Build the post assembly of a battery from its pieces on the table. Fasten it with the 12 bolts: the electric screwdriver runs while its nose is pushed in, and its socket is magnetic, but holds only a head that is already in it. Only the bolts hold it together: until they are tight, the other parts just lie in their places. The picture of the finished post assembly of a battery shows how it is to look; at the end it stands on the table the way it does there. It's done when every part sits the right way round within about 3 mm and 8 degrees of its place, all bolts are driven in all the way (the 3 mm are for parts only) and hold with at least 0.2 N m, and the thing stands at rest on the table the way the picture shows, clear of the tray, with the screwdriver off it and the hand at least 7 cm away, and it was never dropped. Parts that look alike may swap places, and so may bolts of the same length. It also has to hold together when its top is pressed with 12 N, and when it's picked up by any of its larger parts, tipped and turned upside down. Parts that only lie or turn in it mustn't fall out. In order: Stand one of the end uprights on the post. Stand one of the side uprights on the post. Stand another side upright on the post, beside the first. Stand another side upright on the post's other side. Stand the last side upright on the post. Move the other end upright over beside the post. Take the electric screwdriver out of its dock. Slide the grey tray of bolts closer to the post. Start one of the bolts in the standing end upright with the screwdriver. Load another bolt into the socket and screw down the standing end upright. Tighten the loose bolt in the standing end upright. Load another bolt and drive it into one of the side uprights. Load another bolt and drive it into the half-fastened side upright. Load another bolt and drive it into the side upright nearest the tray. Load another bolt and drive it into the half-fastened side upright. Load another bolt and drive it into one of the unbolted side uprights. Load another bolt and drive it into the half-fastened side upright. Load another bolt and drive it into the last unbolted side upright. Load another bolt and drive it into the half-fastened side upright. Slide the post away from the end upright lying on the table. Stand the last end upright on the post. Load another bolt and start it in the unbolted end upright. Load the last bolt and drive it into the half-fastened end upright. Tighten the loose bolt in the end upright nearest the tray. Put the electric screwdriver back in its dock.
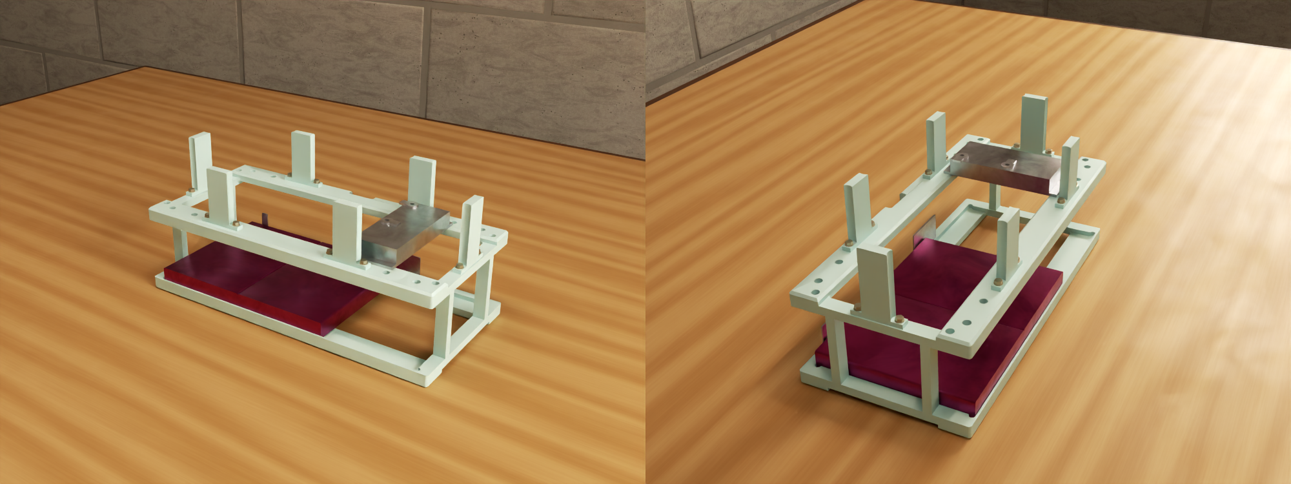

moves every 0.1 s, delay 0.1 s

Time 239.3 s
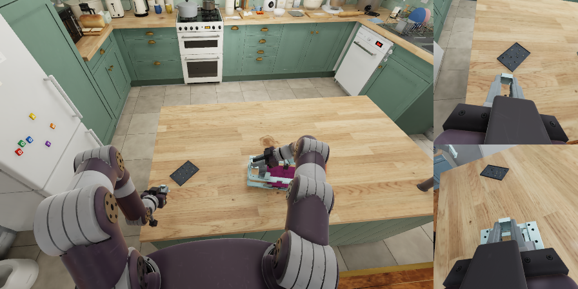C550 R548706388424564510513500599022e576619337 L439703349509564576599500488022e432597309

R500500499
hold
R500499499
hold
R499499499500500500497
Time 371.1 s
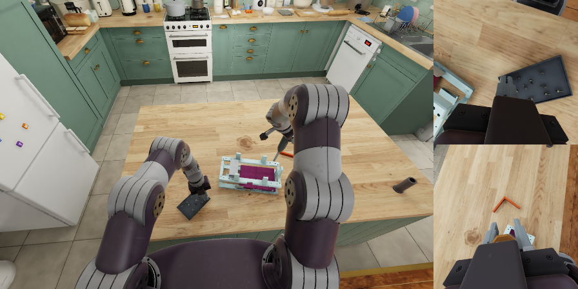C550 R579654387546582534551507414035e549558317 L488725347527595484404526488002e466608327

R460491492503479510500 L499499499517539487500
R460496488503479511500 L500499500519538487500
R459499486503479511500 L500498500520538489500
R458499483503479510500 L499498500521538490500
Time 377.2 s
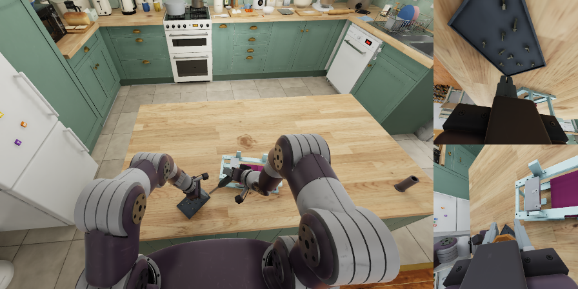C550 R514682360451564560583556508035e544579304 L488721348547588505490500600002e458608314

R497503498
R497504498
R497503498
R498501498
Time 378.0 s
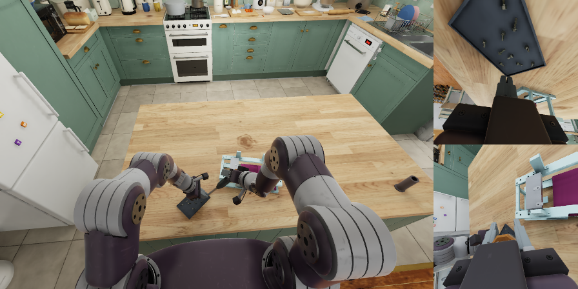C550 R513684360451564559583556508035e543581305 L488721348547588505490499600002e458608314

hold
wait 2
L500499500500500499500
hold
hold
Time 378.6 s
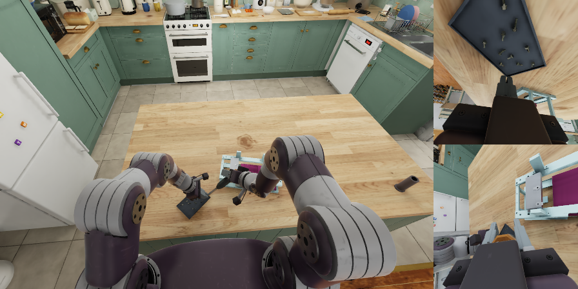C550 R513684359452564560583556508035e543581305 L488721348547588505491500600002e457608315

L500498499
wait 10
R499500499
R498501499
R497502499
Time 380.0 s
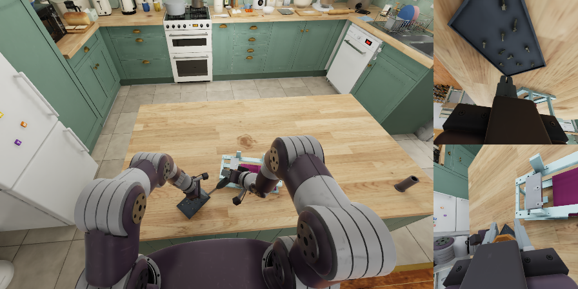C550 R513684359451564560583556508035e543581305 L488721348547588505490500600002e457608314

R497503499
R498503498
R498502498
hold
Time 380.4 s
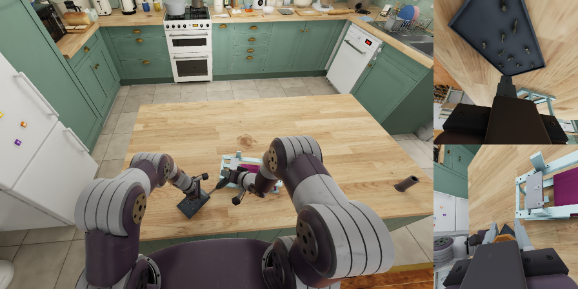C550 R512685359451564559583556508035e542582306 L488721348547588505490500600001e458608314

hold
R500498499
R500496499 L501499499
R501496499
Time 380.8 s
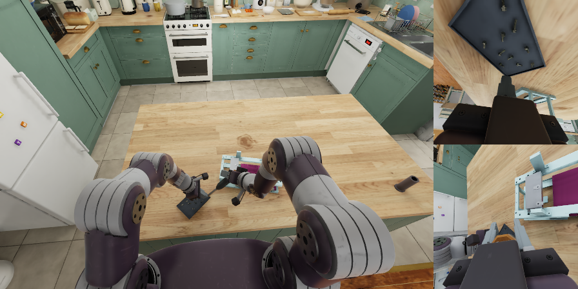C550 R512686359452565560584554508035e542582305 L488721348547588505490500600000e457608315

R500498499500500500500 L500499499500500500500
hold
hold
hold
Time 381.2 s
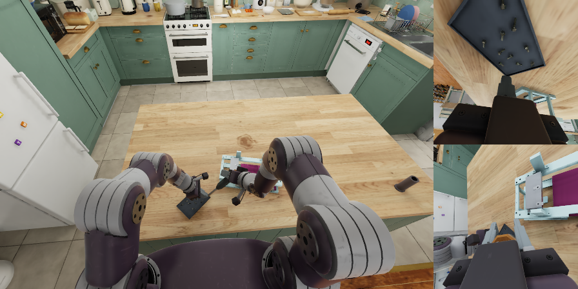C550 R512685359452565560584554508035e542582305 L488721348547588505490500600000e457608315

hold
hold
hold
hold
hold
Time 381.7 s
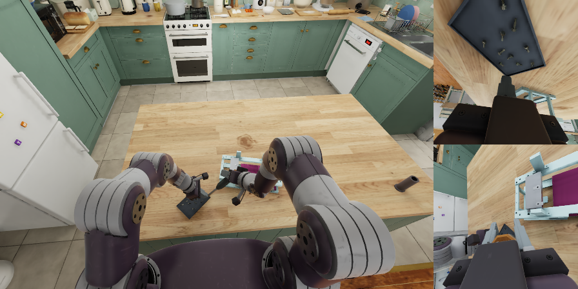C550 R512685359452565560584554508035e542582305 L488721348547588505490500600000e457608315

hold
hold
hold
hold
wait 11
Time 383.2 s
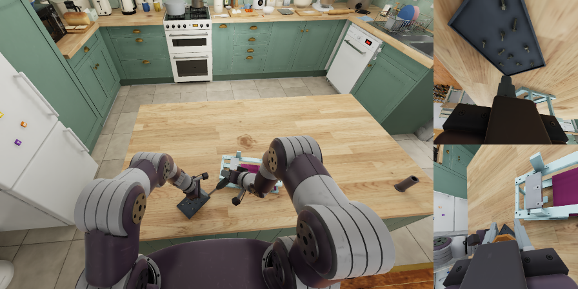C550 R512685359452565560584554508035e542582305 L488721348547588505490500600000e457608314

hold
hold
hold
hold
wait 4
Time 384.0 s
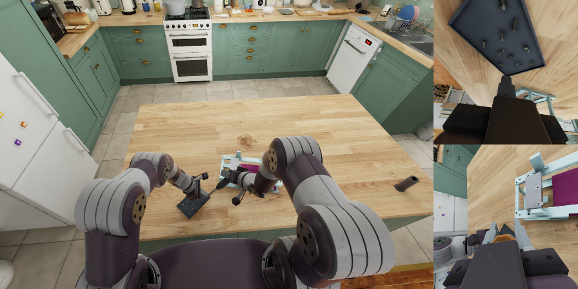C550 R512685359452565560584554508035e542582305 L488721348547588505490500600000e457608314

hold
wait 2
L500499499500500500514
L500499499500500500508
hold
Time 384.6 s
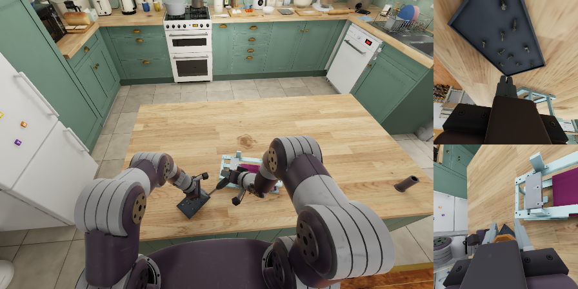C550 R512685359452565560584554508035e542582305 L488721348547588505490500600014e457608315

hold
hold
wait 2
R503493499
R507487499
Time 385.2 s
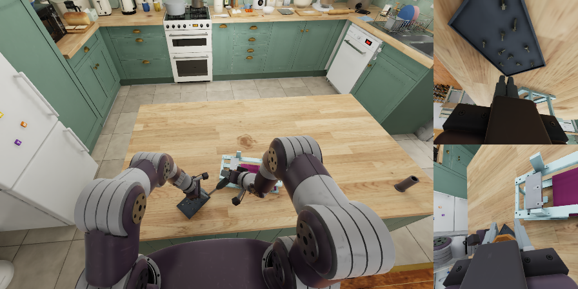C550 R512685359452565560584554508035e542582305 L488721348547588505490500600006e457608315

R512477500499499498500
R516469502499498495500 L500499499500499500500
R516465505499498492500 L499499499499495500500
R514465506498498491500 L499500499497489500500
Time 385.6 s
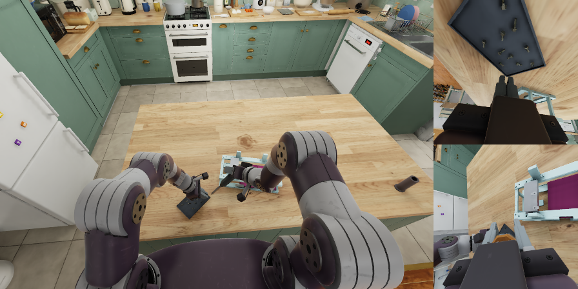C550 R517677360454567558585551509035e545573302 L488721348547588505490500599006e457608314

R514465506499499490500e501468489 L499500500493479500500
R515466506500500490500 L499500500490469500500
R515465507500501490500 L499500501489463501500
R515465506501502489500 L499502499488461501500
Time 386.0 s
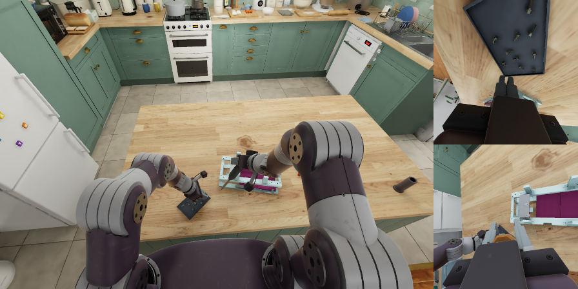C550 R524665363463574556592538510035e546562296 L487724349545589510461509591006e458609314

R516463507502504489500 L498500500489460500500
R517463507502507490500 L498501499489459500500
R522464508502510490500 L497501500489459500500
R529469508501514490500 L498501500490460500500
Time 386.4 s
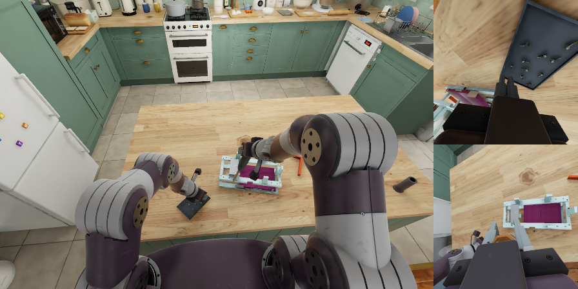C550 R531650366479578559597523504035e545551288 L487724349536591519416523550006e462607313

R540481508499520491500 L498501499491460500500
R549492508497525493500 L498501499491459500500
R553497507497528494500 L498500499492459499500
R553498505498529494500e503510509 L498501499492459499500
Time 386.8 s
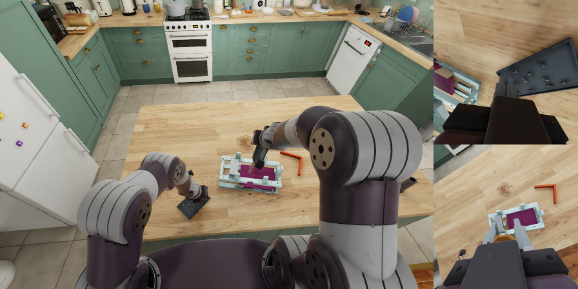C550 R548642370506580559597510477035e546548285 L486725349523594524404526488006e467605312

R551500502500531495500e503510514 L498501499493459498500
R548503500500532496500 L498501498494459497500
R543512496500532496500 L498500498494458497500
R538521492499531497500 L497501497493458497500
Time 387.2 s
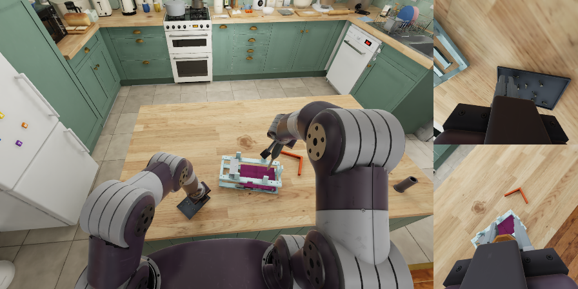C550 R570642372536580548578503437035e547551291 L485725349511596524432525432006e471605310

R535525490500532497500 L498501498494458496500
R532526491501531497500 L499500498495458496500
R523528498502523497500 L499500498494458495500
R514529505501514498500 L499501497494457494500
